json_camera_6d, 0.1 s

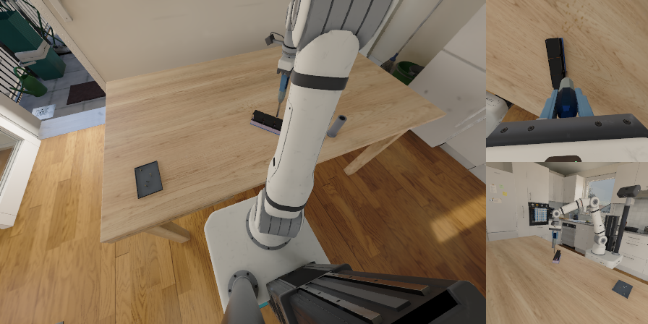R 167 -311 678, 1 51 86, 47 -76 44, 29. Base. Camera 1401, 0 -51 -86
{"arm": {"position": [0.167, -0.311, 0.678], "rotation": [-0.881, -0.403, 0.248, 0.473, -0.761, 0.444], "gripper": 0.029}, "base": [0.000, 0.000, 0.000]}

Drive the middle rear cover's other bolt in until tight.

{"arm": {"position": [0.166, -0.309, 0.681], "rotation": [-0.881, -0.402, 0.249, 0.473, -0.759, 0.447], "gripper": 0.000}, "base": [0.000, 0.000, 0.000]}
